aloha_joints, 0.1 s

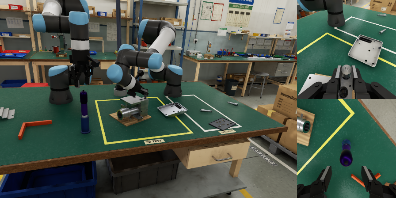R joints 1 -4 106 102 90 -44, 511 -281 264, 0 0 -100, 71 -71 0, 58. L joints 38 38 70 53 105 -9, 409 55 157, -46 69 -55, 83 56 1, 19. Camera 1445 -292 544, -88 32 -36, 32 95 7
[0.665, 0.667, 1.230, 0.931, 1.832, -0.163, 0.22, 0.011, -0.073, 1.858, 1.784, 1.570, -0.773, 0.68]

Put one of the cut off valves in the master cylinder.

[0.668, 0.673, 1.234, 0.939, 1.835, -0.158, 0.00, 0.011, -0.073, 1.858, 1.784, 1.570, -0.773, 0.68]
